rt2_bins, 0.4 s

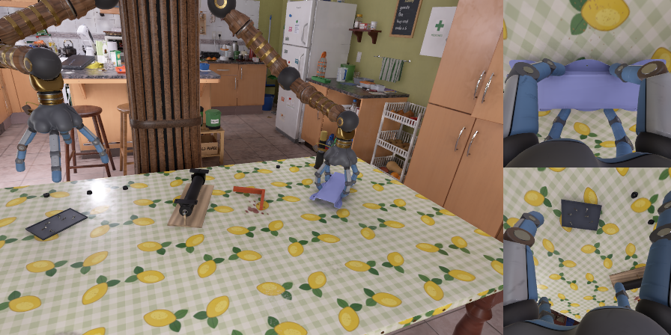R 585 -398 985, 0 0 -100, 0 100 0, 195, tips 0 -110 179, 146 0 158, 0 109 179, -146 0 158. L 651 579 796, 0 0 -100, -99 13 0, 116, tips 0 68 179, 67 0 179, -1 -67 179, -67 0 178. Base. Camera 1577 -231 1394, -83 37 -42, 38 92 6

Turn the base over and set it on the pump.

0 128 128 128 128 128 128 0 128 128 128 128 128 128 128 128 128 128 128 128 123 101 144 128 128 99 123 128 128 128 128 128 128 128 128 128 128 128 128 128 128 128
